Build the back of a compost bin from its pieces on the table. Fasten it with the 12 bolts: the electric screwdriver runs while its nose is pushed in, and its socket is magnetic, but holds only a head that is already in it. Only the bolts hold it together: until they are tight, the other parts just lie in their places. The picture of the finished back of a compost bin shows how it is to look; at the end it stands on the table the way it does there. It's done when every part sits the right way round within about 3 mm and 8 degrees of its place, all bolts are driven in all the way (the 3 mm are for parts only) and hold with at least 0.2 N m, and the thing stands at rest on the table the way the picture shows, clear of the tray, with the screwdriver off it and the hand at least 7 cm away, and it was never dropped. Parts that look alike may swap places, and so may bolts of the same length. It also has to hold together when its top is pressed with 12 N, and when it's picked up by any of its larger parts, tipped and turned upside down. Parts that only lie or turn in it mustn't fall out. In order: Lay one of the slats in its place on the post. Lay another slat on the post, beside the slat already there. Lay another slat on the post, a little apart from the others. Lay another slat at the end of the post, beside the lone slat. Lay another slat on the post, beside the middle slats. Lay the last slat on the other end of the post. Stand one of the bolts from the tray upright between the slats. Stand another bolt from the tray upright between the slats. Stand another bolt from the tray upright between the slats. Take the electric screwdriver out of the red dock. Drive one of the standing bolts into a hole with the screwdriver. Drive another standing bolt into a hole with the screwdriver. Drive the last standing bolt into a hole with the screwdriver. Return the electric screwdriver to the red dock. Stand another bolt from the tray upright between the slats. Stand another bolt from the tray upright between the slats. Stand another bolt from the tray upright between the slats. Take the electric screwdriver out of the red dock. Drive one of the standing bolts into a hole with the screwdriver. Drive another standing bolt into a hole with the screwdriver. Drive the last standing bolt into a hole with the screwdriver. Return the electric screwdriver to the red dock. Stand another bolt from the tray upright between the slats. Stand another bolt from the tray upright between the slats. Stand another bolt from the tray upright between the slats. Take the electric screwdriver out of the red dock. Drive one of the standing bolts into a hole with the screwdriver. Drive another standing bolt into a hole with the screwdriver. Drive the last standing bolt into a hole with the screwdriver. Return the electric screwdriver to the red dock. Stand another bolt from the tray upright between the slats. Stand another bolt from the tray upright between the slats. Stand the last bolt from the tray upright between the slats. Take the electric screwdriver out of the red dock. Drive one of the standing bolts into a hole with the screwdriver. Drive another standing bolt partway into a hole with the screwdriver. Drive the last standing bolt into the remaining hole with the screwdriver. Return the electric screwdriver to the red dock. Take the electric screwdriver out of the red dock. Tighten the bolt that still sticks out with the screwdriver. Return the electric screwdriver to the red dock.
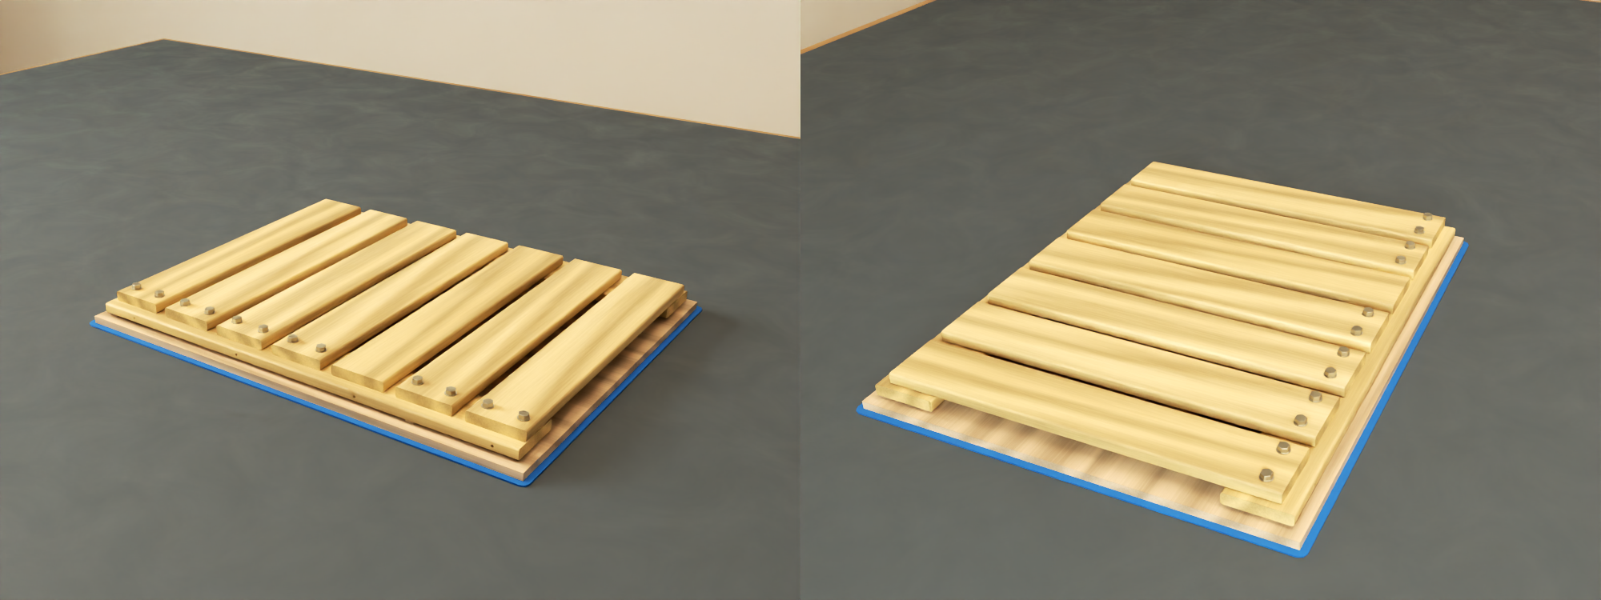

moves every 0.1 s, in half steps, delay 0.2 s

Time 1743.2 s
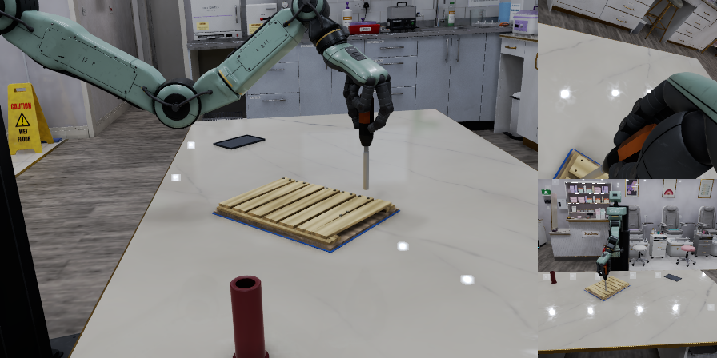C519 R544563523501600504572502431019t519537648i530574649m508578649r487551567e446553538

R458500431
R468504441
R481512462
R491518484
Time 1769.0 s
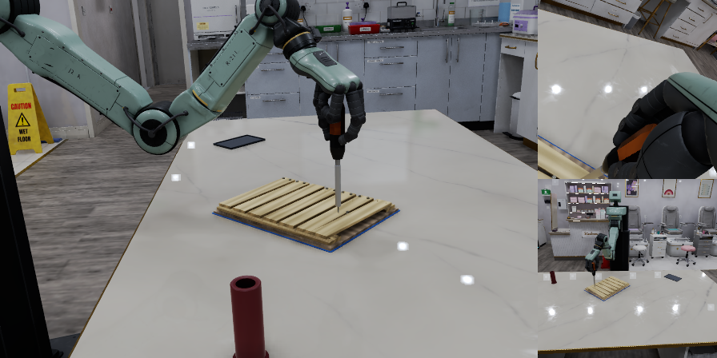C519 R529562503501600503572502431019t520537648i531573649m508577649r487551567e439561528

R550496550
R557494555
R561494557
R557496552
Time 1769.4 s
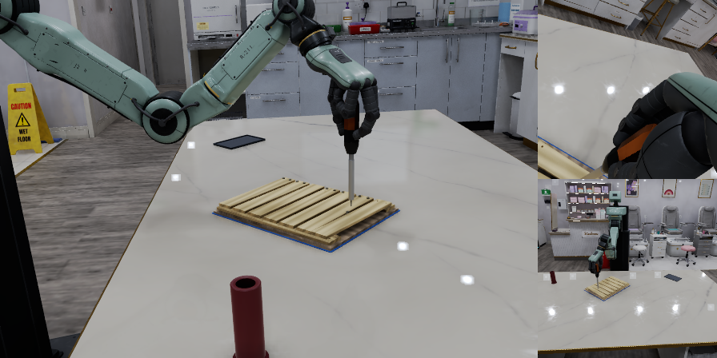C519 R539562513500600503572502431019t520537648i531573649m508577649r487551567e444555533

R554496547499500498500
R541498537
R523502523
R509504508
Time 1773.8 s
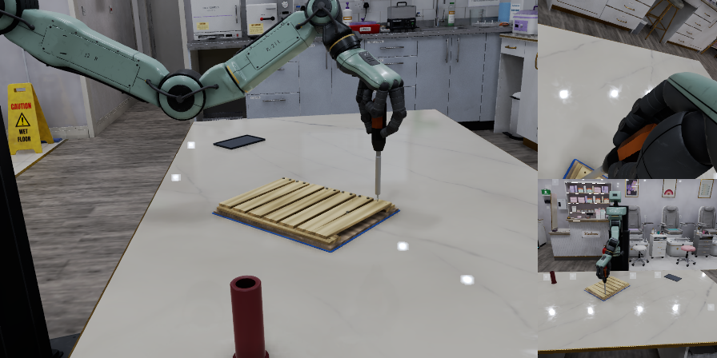C519 R552566526501600503572501431019t520537648i531573649m508577649r487551567e450547540

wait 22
R500500500
hold
R499500498
R500500500
hold
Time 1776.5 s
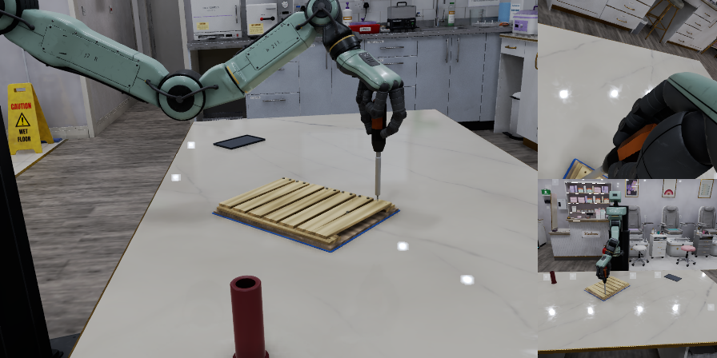C519 R553566526500600503572502431019t520537648i531573649m508577649r487551567e450547540

hold
R500498503
R497498502
hold
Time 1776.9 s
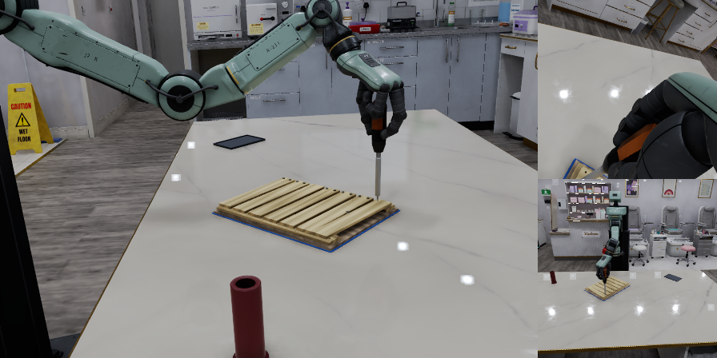C519 R553567526500600503572502431019t520537648i531573649m508577649r487551567e450547540

R496500498
R498500497
R500500497
R503498498
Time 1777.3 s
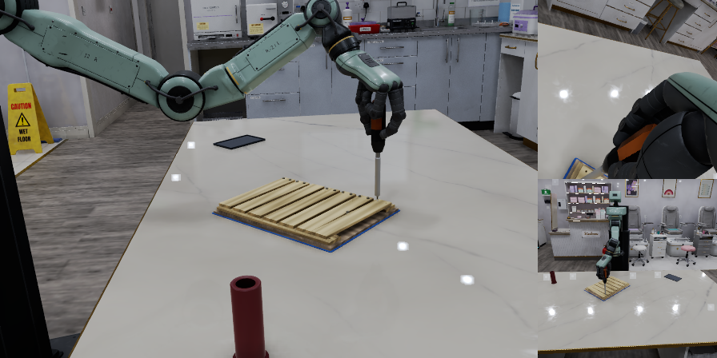C519 R552567526501600503572501431019t520537648i531573649m508577649r487551567e449547540

hold
R501498502
hold
R500498503
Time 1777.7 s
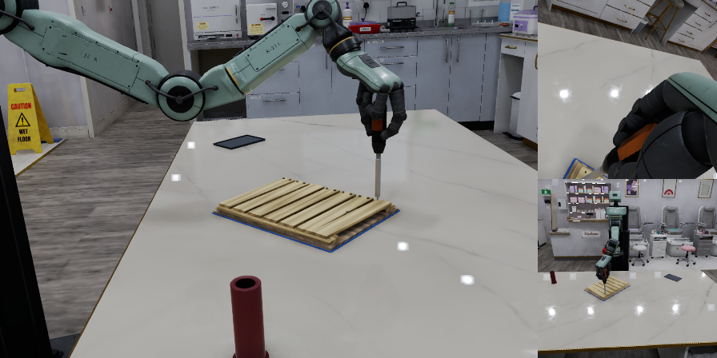C519 R553567525500600503572502431019t520537648i531573649m508577649r487551567e450547540

R497498502
R496498501
R496500498
hold
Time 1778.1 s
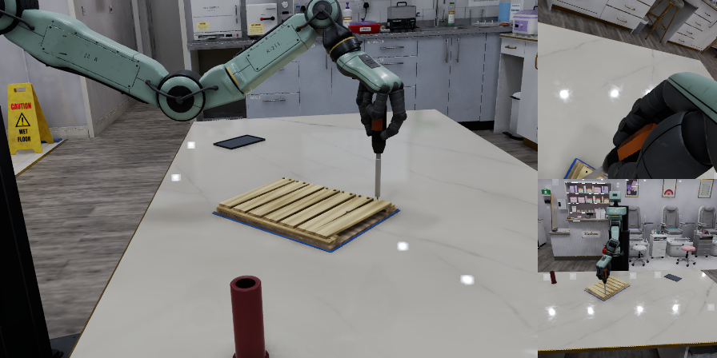C519 R552567526501600503572501431019t520537648i531573649m508577649r487551567e449547540

R500498497
R503498498
hold
R501498502
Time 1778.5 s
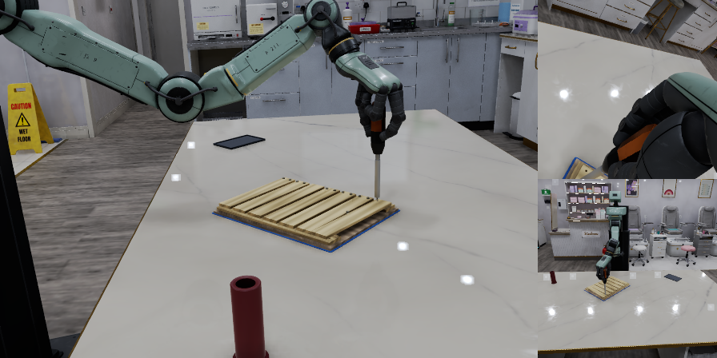C519 R552567525501600503572501431019t520537648i531573649m508577649r487551567e449547540

hold
R500498503
R497500502
hold
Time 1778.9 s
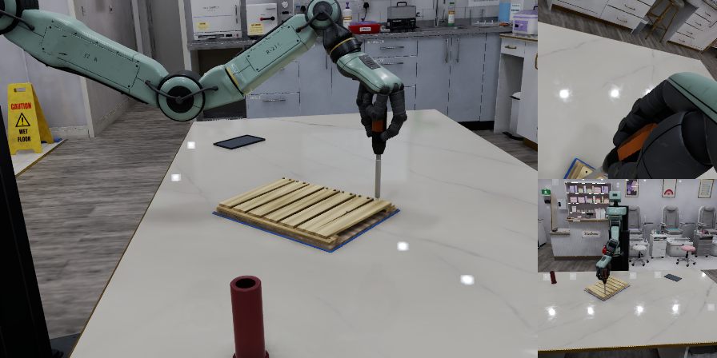C519 R553567526500600503572502431019t520537648i531573649m508577649r487551567e449547540

R499498498
hold
R499498498
hold
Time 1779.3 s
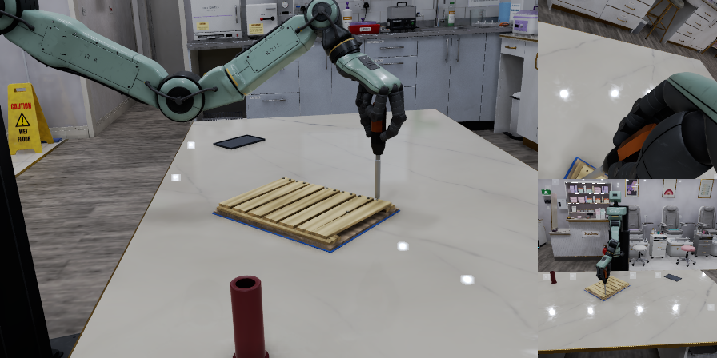C519 R552568526501600503572501431019t520537648i531573649m508577649r487551567e449547540

hold
R500498500
hold
hold
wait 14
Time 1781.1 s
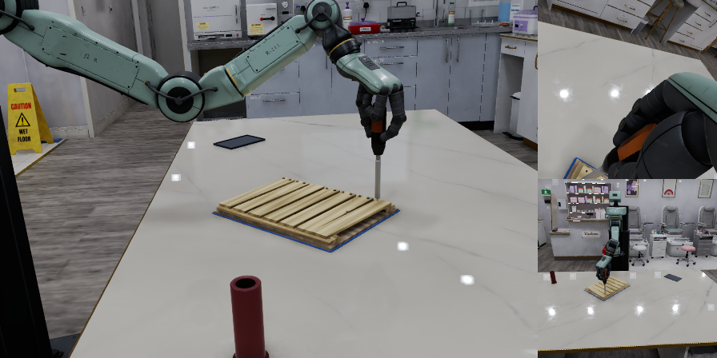C519 R552568526501600503572501431019t520537648i531573649m508577649r487551567e449548540

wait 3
R500500500
R500504500
hold
Rt505538484
hold
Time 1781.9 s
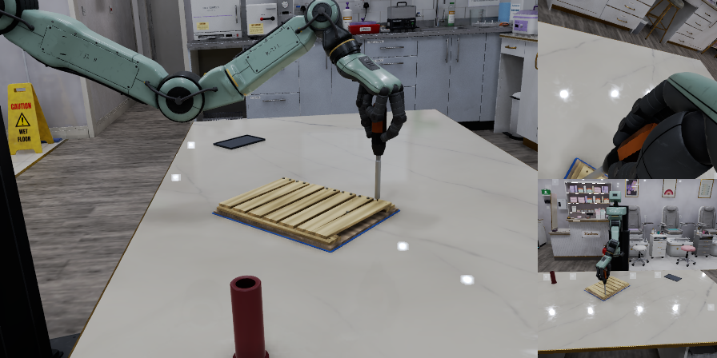C519 R553568526501600503572501431019t520537648i531573649m508577649r487551567e449548540

hold
hold
hold
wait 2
Ri497483493
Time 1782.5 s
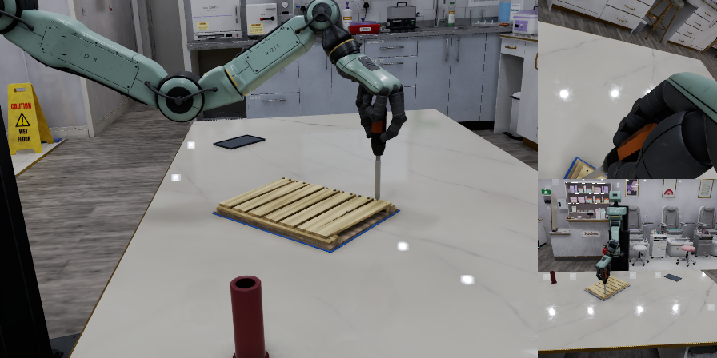C519 R552568526501600503572501431019t521537648i531573649m508577649r487551567e449548540

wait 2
R500504500
R500506500
R500508500
Rt503538484
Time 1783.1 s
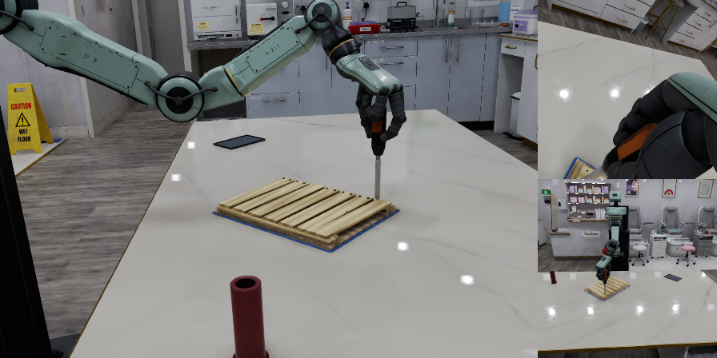C519 R552568526501600503572501431019t521537648i531574649m508577649r487551567e449548540

hold
R500508500
hold
hold
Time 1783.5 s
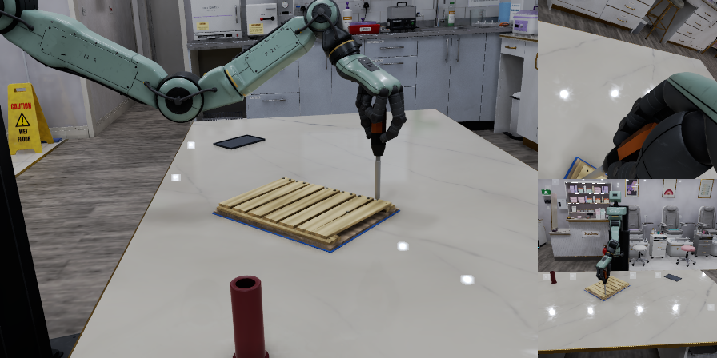C519 R552569526501600503572501431019t521537648i531574649m508577648r487551567e449548540

hold
hold
R501508502
hold
